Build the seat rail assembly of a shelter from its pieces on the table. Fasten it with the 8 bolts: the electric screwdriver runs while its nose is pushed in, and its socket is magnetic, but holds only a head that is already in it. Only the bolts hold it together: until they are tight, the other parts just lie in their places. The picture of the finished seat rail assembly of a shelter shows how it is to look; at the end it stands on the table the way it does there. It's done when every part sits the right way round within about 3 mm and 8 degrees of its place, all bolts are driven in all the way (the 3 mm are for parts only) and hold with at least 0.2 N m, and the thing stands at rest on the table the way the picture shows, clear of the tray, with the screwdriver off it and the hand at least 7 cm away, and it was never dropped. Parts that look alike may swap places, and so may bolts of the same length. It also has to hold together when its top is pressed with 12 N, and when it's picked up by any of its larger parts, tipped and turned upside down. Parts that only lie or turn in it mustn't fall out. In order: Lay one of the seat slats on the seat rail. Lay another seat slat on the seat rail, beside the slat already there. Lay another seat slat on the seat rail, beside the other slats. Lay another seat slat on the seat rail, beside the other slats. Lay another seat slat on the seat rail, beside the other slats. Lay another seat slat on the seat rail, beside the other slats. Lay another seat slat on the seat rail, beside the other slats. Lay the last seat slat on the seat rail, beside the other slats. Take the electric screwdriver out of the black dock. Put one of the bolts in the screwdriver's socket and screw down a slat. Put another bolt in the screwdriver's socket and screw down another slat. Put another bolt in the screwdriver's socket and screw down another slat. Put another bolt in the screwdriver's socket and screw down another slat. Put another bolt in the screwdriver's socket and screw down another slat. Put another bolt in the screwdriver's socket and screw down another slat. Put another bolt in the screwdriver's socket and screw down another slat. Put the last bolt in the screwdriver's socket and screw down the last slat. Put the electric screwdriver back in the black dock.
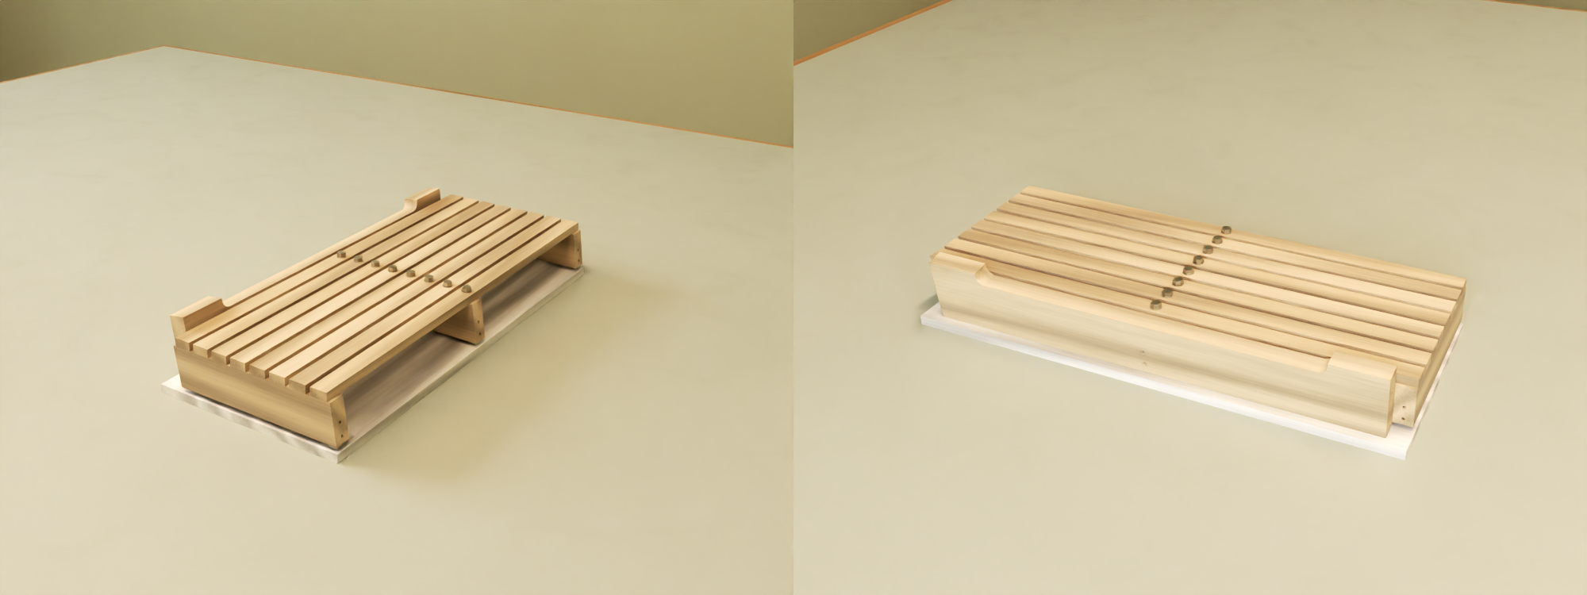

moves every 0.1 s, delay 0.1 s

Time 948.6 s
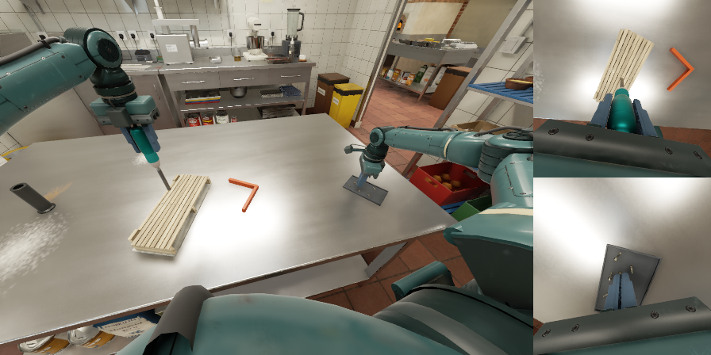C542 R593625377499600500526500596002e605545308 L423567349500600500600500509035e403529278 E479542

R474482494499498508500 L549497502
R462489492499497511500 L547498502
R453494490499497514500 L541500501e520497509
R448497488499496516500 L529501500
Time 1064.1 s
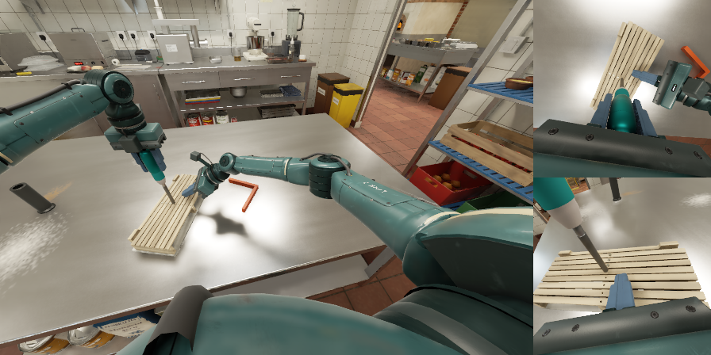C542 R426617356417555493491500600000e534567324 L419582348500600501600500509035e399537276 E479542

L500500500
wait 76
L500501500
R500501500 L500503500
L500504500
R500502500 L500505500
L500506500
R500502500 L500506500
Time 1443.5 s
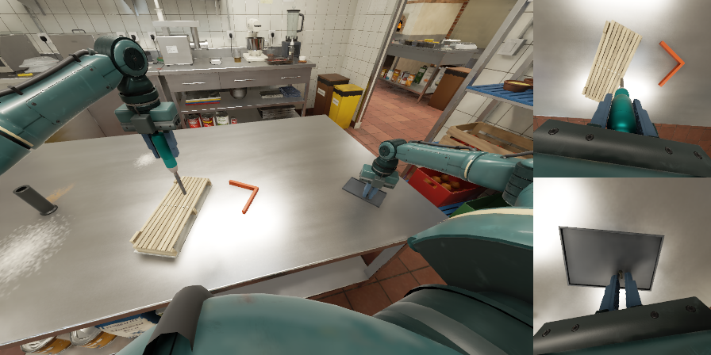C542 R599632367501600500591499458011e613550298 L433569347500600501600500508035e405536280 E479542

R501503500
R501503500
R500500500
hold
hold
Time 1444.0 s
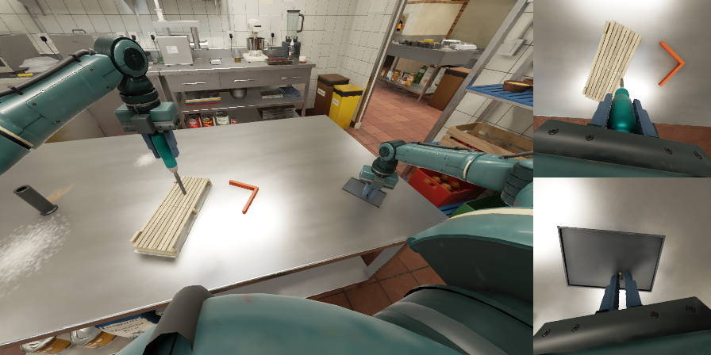C542 R599633367501600500591499458011e613551299 L433569347500600501600500508035e405536280 E479542

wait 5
R500500500500500500489
hold
hold
hold
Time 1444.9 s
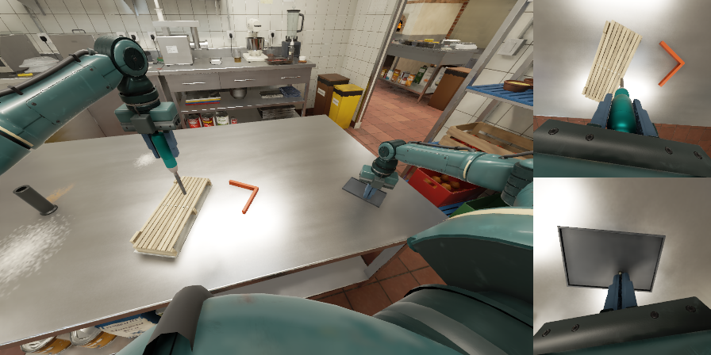C542 R599633367501600500591499458002e613551298 L433569347500600501600500508035e405536280 E479542

hold
hold
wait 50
R501497500 L504499501
R500492500 L508499502
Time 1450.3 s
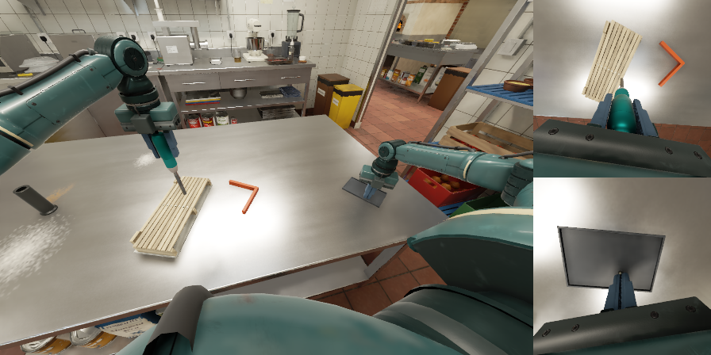C542 R599633367501600500591499458002e613551298 L433569347500600501600500509035e405536280 E479542

R499485500500501501500 L516499503
R497479499500503501500 L523499504
R488478498499510503500 L528499505
R478481497498518506500 L527498505
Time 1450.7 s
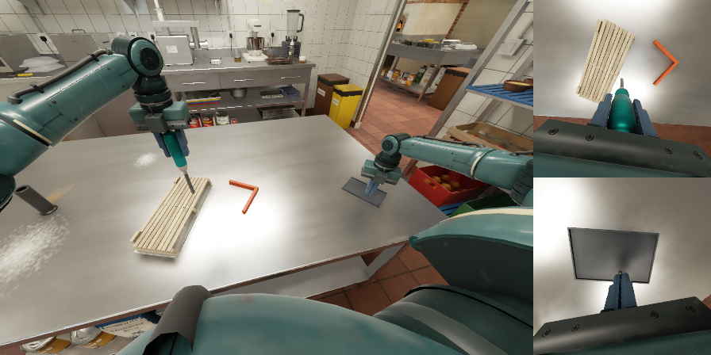C542 R598626367500600500589500455002e614549297 L441569348500600501600500509035e409535282 E479542

R466487496497529510500 L521498504
R457492494495537512500 L514499502
R451497493492541513500 L507499501
R449498494490542514500
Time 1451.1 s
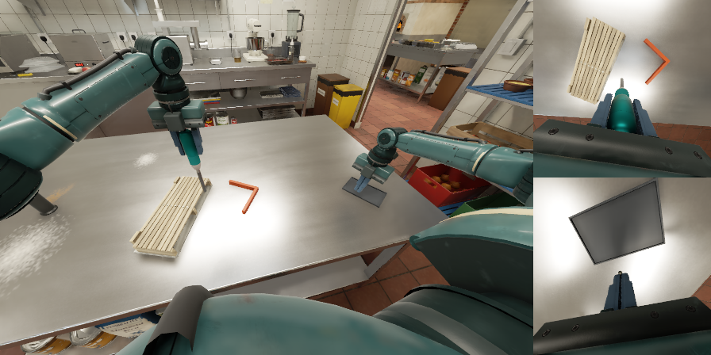C542 R582621365485599498560508420002e614548297 L449569350500600501600500509035e416535285 E479542

R449499493487543514500 L501499500
R450499493485543513500
R450498493483541513500
R450497493480540513500e494502507
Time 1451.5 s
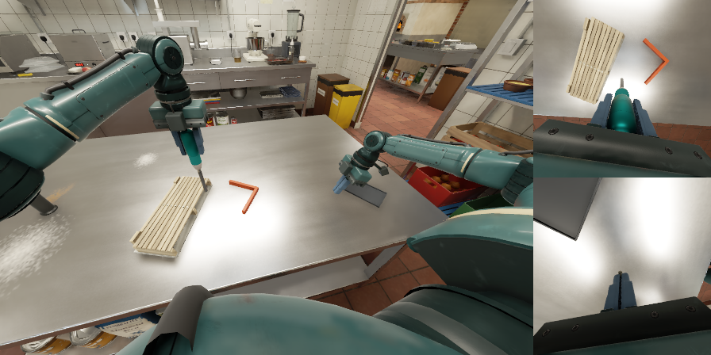C542 R561620362464593496501495400002e613550298 L450569350500600501600500509035e416535285 E479542

R449497493478540513500
R447496494476539513500
R448497494474537512500
R449496495473536512500
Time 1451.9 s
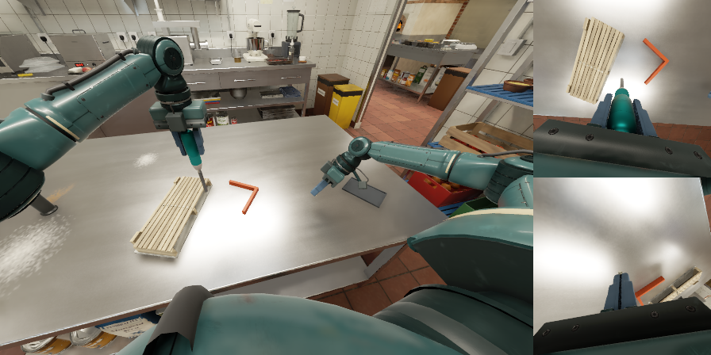C542 R539619360443582493452460422002e610552302 L450569350500600501600500508035e416535285 E479542

R449496494470534512500
R449497494468533512500 L500499500
R450497495467531511500e485510512
R449496494466529511500
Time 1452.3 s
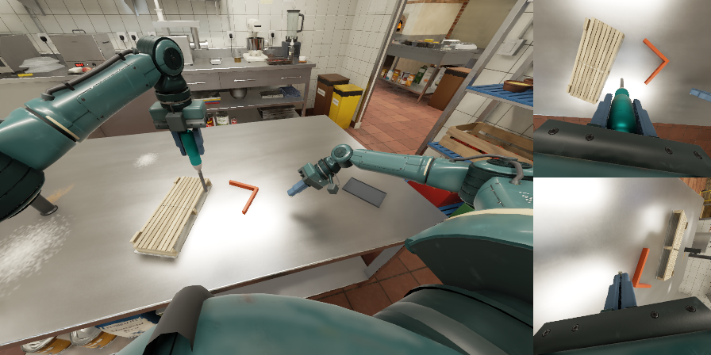C542 R517618357427568492435427478002e605557306 L449570350500600501600500509035e416535285 E479542

R450495494464527511500
R450495494462525512500
R451495494461523511500
R452495494460521511500
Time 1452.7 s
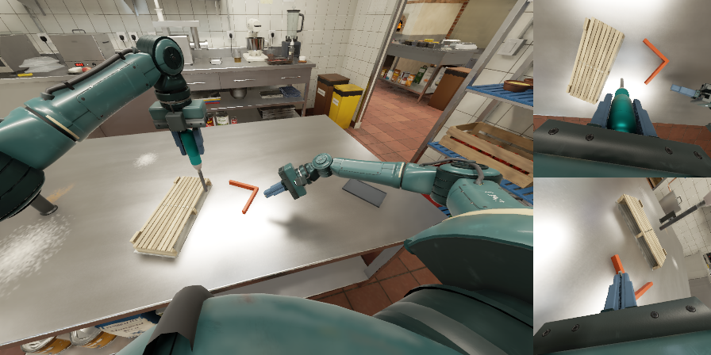C542 R496616355413549491452424543002e597563311 L450569350500600501600500509035e416535285 E479542

R452495493460519510500e476530502
R452494493459517510500e473539497
R453494493459514510500e470540494
R455494495461512510500e467536494
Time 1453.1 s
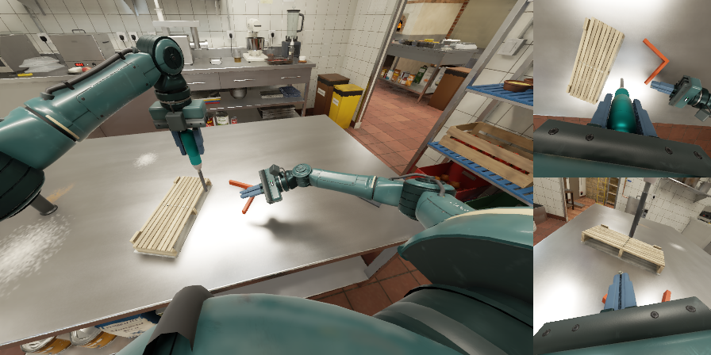C542 R475614352405530491479460589002e586575313 L450569350500600501600500509035e416535285 E479542

R459495496469509508500
R465497496478506505500e472519497
R474497497488503503500
R482498497495501501500
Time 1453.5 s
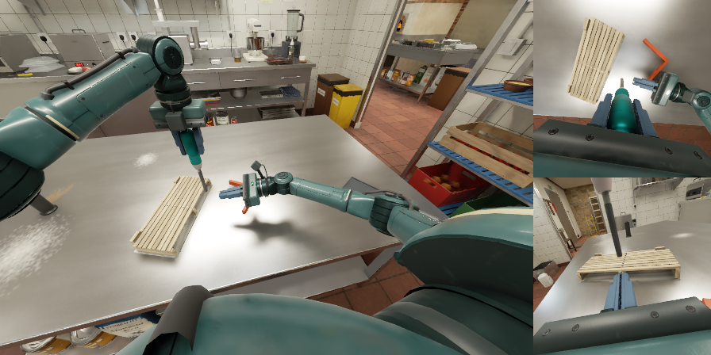C542 R459612350402516492491498600002e573587311 L450569350500600501600500508035e416535285 E479542

R488498499
R493499499
R496500499
hold
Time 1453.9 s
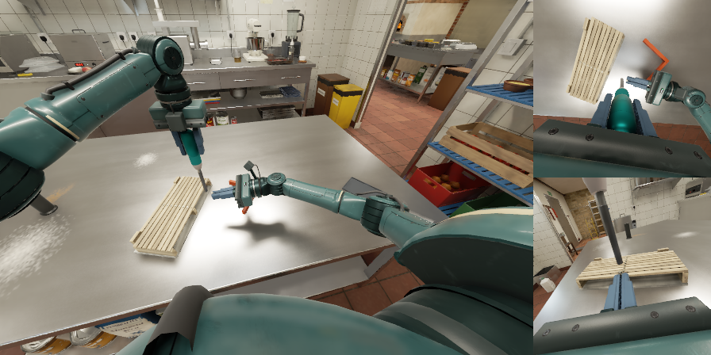C542 R454612349402516492492500600002e568588312 L450569350500600501600500508035e416535285 E479542

hold
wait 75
R499499500
R496499500
R493499500
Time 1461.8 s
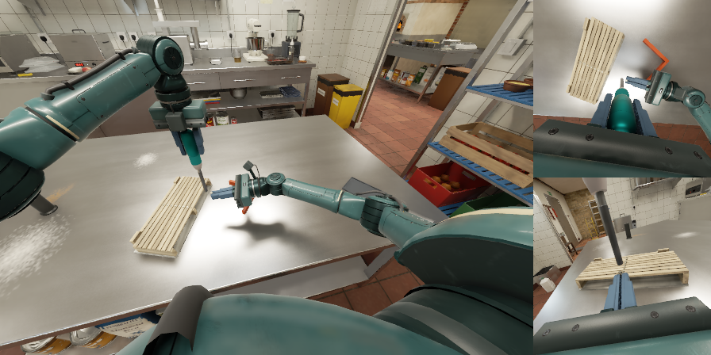C542 R454611350402516492492500600002e568588312 L450569350500600501600500508035e416535285 E479542

R492498500
R493497500
R495497500
R497498500
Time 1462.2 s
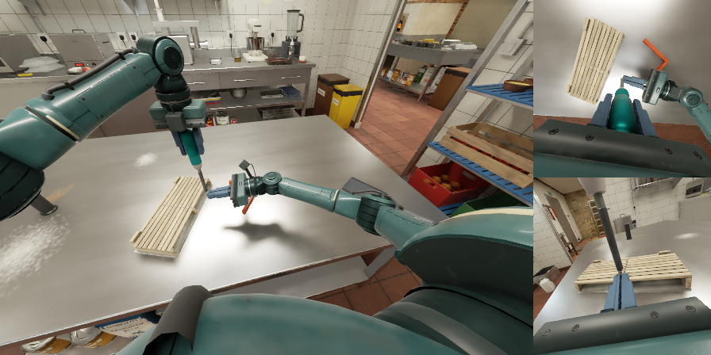C542 R450611350402516492492500600002e566588313 L450569350500600501600500509035e416535285 E479542

R498498501
hold
R499499500
R499500498
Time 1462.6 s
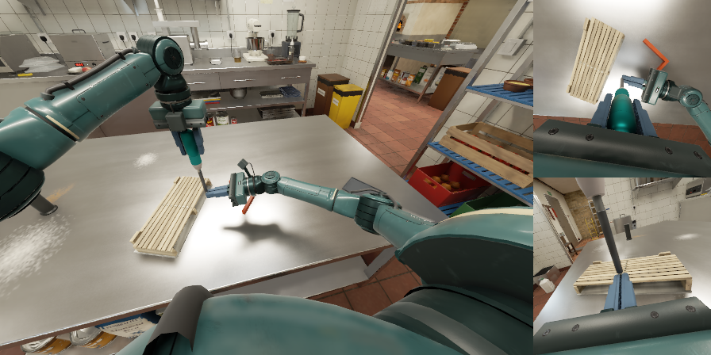C542 R450610350402516492492500600002e565587313 L450569350500600501600500508035e416535285 E479542

R500499498
R501499499
R502499500
R502499501
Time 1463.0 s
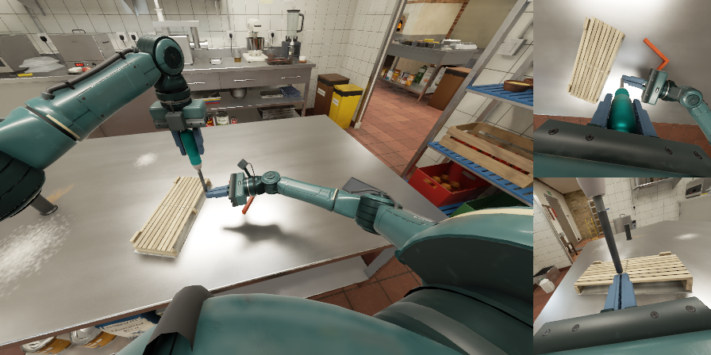C542 R450610349402516492492500600002e565587313 L450569350500600500600500508035e416535285 E479542

R501499502
R500499502
R499499502
R498499501
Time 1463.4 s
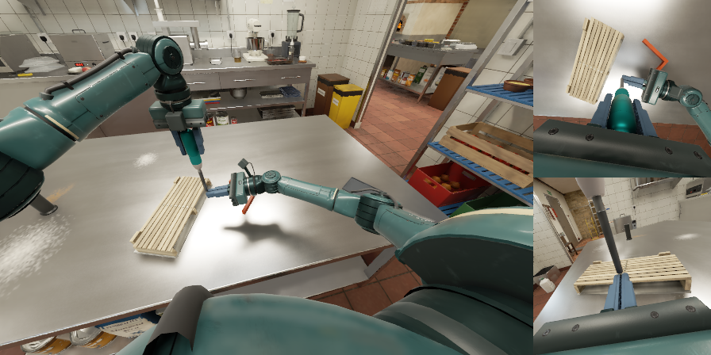C542 R450610350402516492492500600002e565587313 L450569350500600501600499508035e416535285 E479542

hold
R499499499
R499499498
R500499498 L500500499499502500500
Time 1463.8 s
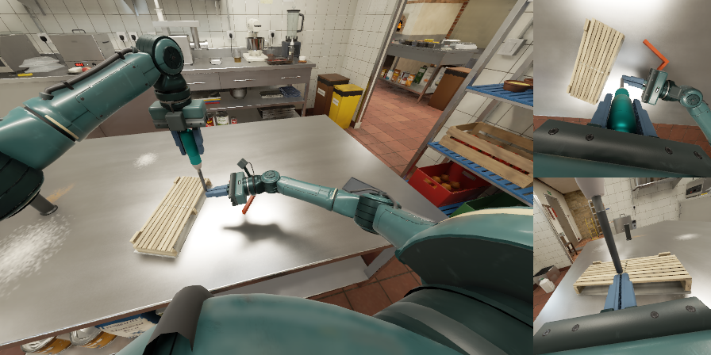C542 R449610350402516492492500600002e565587313 L449569350500600501600500509035e416535285 E479542

R501498498500500501500 L500500500500507500500
R502498499 L500500500500515500500
L500500500500525500500
R501499501 L500500500500534501500
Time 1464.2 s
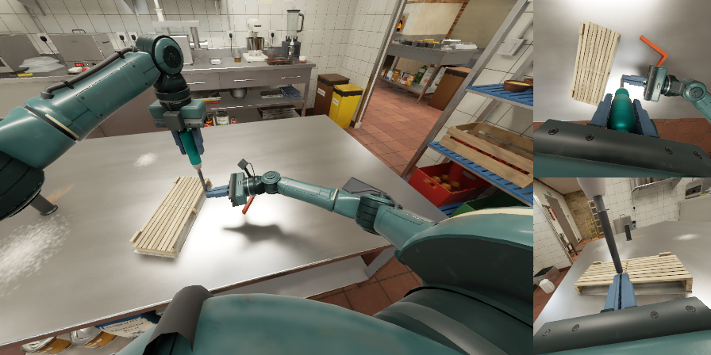C542 R450610349402516492492500600001e565587313 L450569350500600500600500493035e416535285 E479542

R500499502 L500500500500537501500
L499500500500529501500e499496499
R499499501 L499500500500503500500
L499500500500478500500
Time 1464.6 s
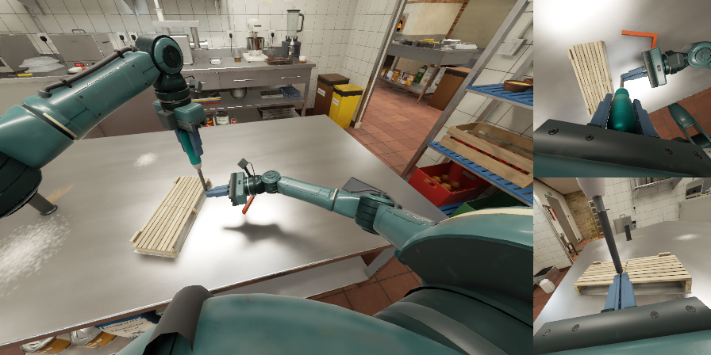C542 R450609350402515492492500600001e565587313 L450569350500600501587500451035e416534285 E479542

L501500499500466500500
L501500499500463500500
R500499499 L501500499499462499500
L500500500499462499500
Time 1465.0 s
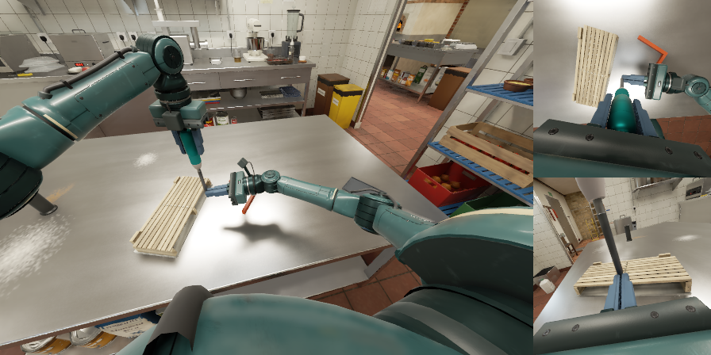C542 R450609350401515492492500600001e565587313 L449569350500600501600500498035e416534285 E479542

R501500499 L501500500500462499500e500499500
R502499500 L501499499500463499500
L500499499500465499500
R501500501 L500500500500474499500
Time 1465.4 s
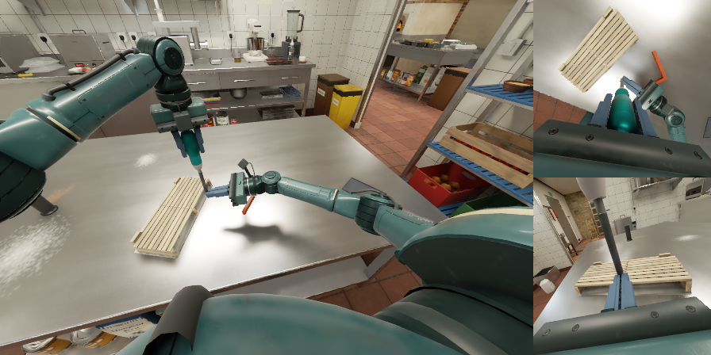C542 R450610350401515492492500600001e565588313 L450569350500600501586499551035e416535285 E479542

L500500501500497500500
R500499501 L501499500500518500500
R499499500 L500499500500529501500
L500500499500532501500
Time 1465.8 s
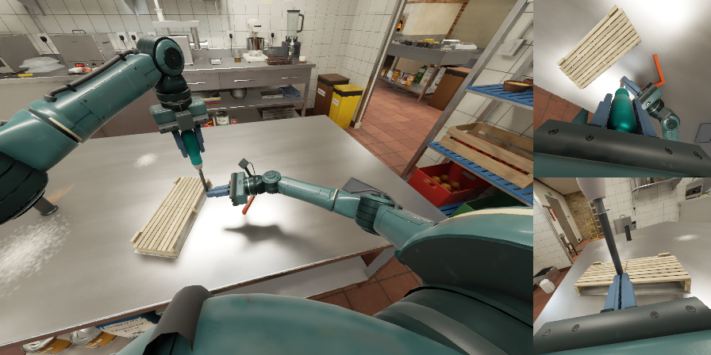C542 R450610350401515492492500600002e565588313 L450569350500600501587499549035e416536285 E479542

L500500500499531500500
L500499500499526500500e500496500
Re500500501 L500499500500514500500
L500500499500505500500e500498499
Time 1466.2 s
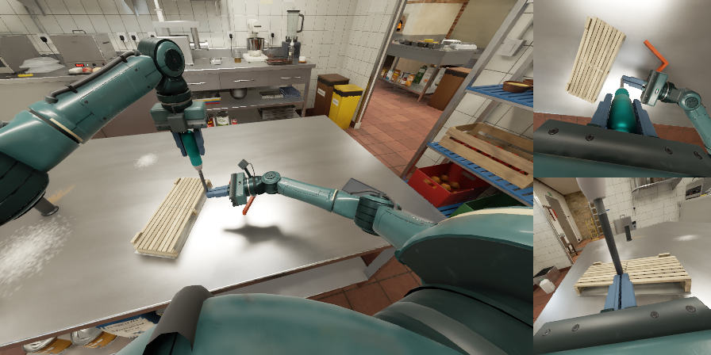C542 R450611350401515492492500600002e565589313 L450571350500600501600500510035e416537285 E479542

Re502503502
hold
hold
hold
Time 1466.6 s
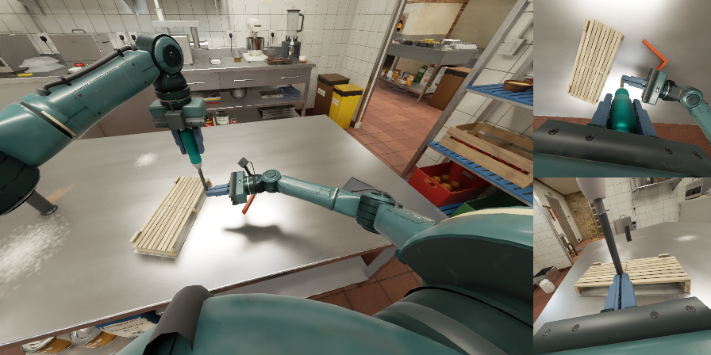C542 R450609350401515492492500600002e565587314 L450569350500600501600500508035e416533285 E479542

hold
hold
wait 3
R500501500
R500502500
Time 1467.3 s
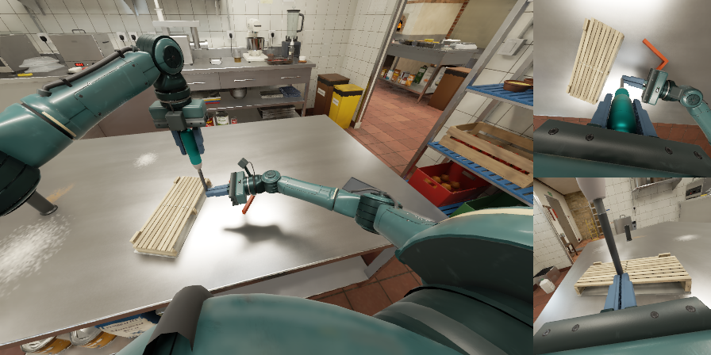C542 R450609350401515492492500600002e565587313 L450569350500600501600500508035e416534285 E479542

hold
hold
hold
hold
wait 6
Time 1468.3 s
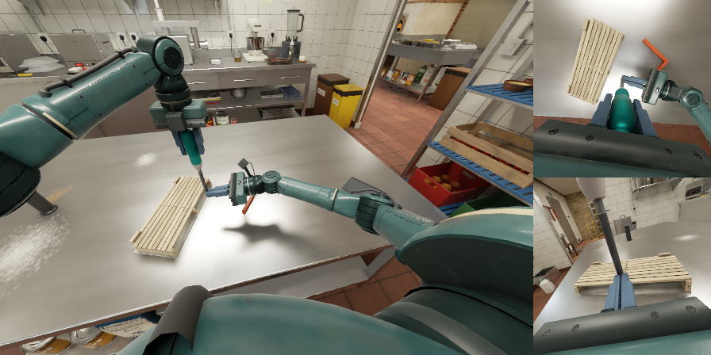C542 R450609350401515492492500600002e565587313 L450569350500600501600500508035e416534285 E479542

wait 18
R500501500500500499514
R500501500500500499512
hold
hold
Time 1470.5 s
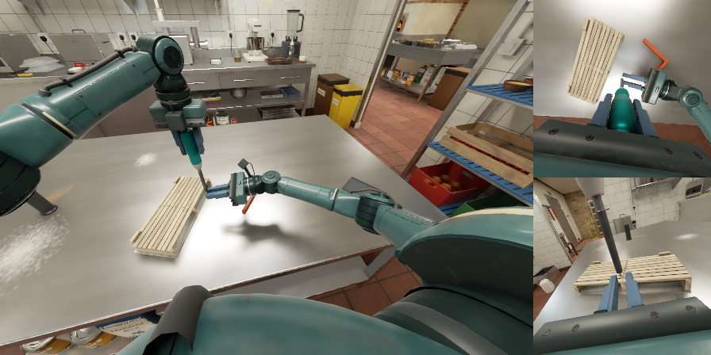C542 R450610350402516492492500600014e565587313 L450569350500600501600500508035e416534285 E479542

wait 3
R499500499
hold
L498499500
R500500500 L495499499
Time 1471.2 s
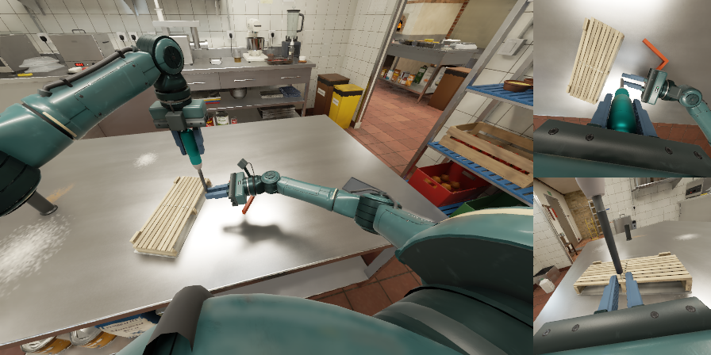C542 R450610350402516492492500600014e565587313 L450569350500600501600500508035e416534285 E479542

R501500500 L489501498
R502500500 L482503497
R502501501500500498500 L476507496
R500502503500500496486 L473511494
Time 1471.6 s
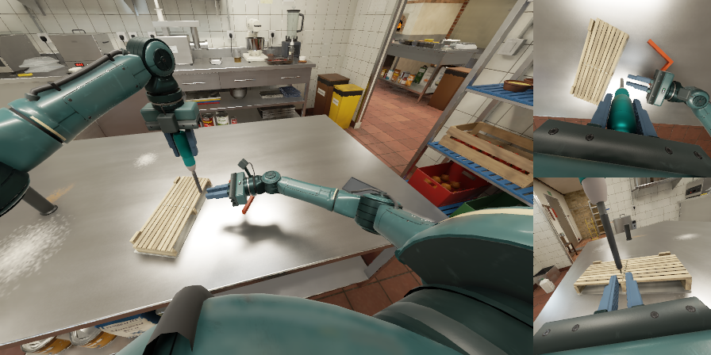C542 R450610350402516492492500600014e565587313 L444570349500600501600500508035e413534284 E479542

R492503506501500490500 L475516494
R483505509502500483500 L480518495
R475505512502500479500 L488517496
R472506513502500478500 L494515498
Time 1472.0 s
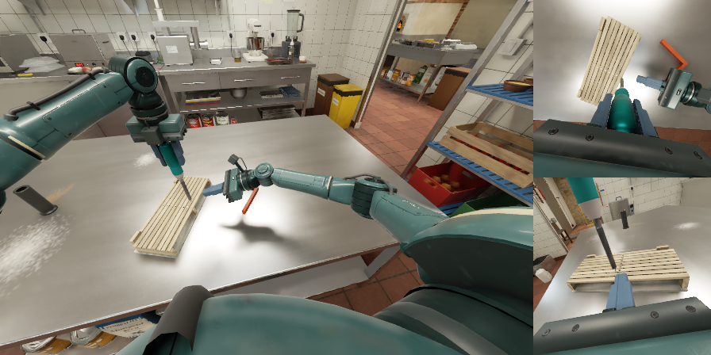C542 R445612353406533492492500600000e562580319 L434577347500600501600500508035e405539280 E479542

R474508510502500482500 L499511499
R479512507501500487500 L500507500
R485515504500501493500
R488514501
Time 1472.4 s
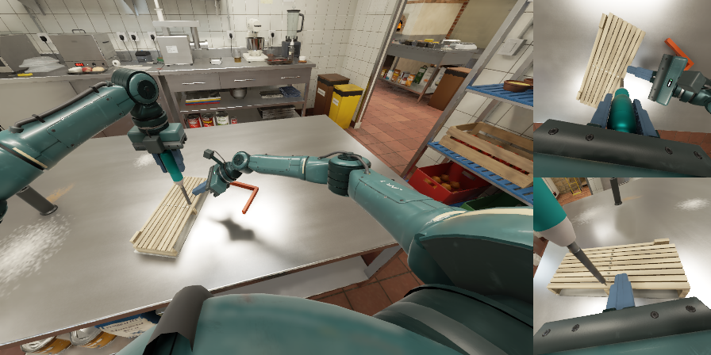C542 R435616357416554493491500600000e546568325 L434582347500600501600500508035e403542279 E479542

R492512499501500499500 L501499500
R494508499
R497504500
hold
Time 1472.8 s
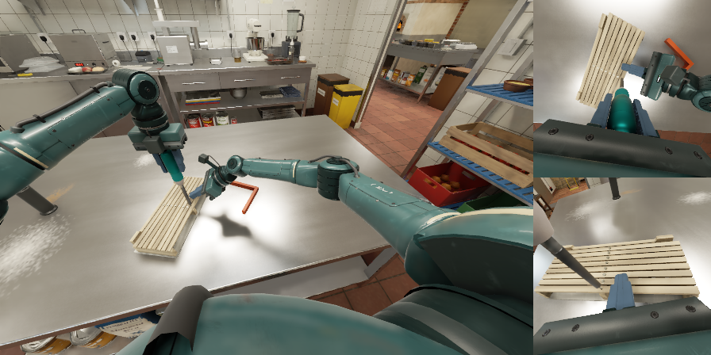C542 R432620357417556493492500600000e540569324 L434582347500600501600500508035e403542279 E479542

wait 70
L500500500
L500502499
hold
L500501500
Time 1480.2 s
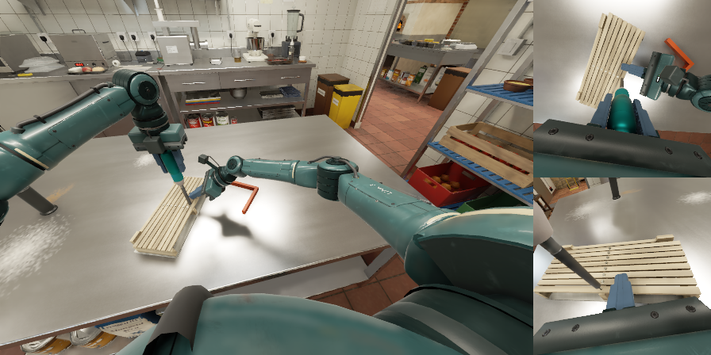C542 R432620357417555493492500600000e539570324 L434582347500600501600500508035e403542279 E479542

L500501500
L500501500
L500502500
L500502500
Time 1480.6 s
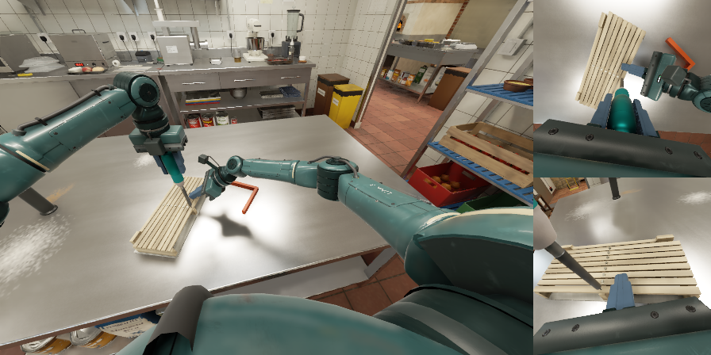C542 R432620357417555493492500600000e539570324 L434583347500600501600500508035e403543279 E479542

L500499500
hold
hold
hold
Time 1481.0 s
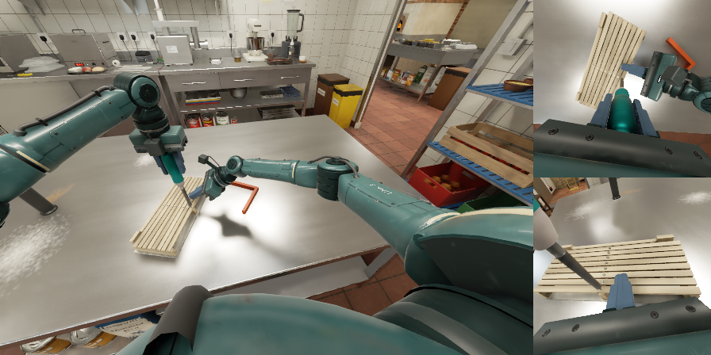C542 R432620357417555493492500600000e539570324 L433583347500600501600500508035e403543279 E479542

hold
hold
hold
hold
hold
L500500500
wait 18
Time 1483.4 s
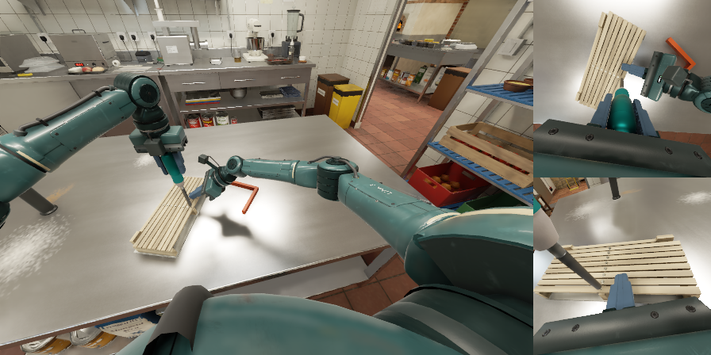C542 R432620357417555493492500600000e539570324 L434584347500600501600500508035e403543279 E479542

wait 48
L500500499
L500501499
hold
L500501500
L500502500
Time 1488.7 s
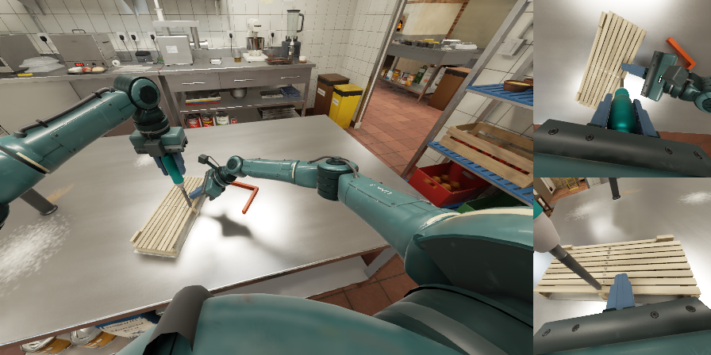C542 R432620357417555493492500600000e539570324 L433584346500600501600500508035e403543279 E479542

L500502500
L500501500
L500501500
hold
L500501500
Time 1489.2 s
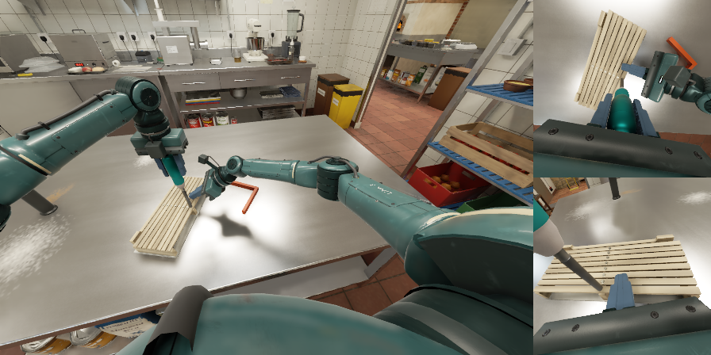C542 R432620357417555493492500600000e539570324 L433585347500600501600500508035e403544279 E479542

L500499500
hold
hold
hold
hold
hold
hold
L500500500
hold
L500501500
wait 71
L500502500
R500501500 L500504500
R500502500 L500505500
L500505500
